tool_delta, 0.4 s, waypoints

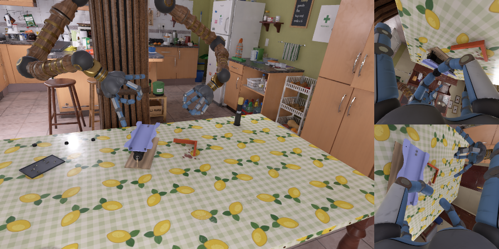R -213 365 1029, 69 66 29, 71 -54 -46, 28, tips 0 -24 163, 146 0 157, 0 23 163, -146 0 158. L 31 475 1229, -68 68 -28, 72 70 -4, 17, tips 0 18 163, 133 0 168, 0 -19 162, -132 0 168. Base. Camera 1394, 3 42 91, 100 -6 0

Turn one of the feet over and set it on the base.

R525526540468536518500t500499500i500500500m500501500r500500500 L414404528546481514496t500498499i500500500m500502499r500500500 B500500500
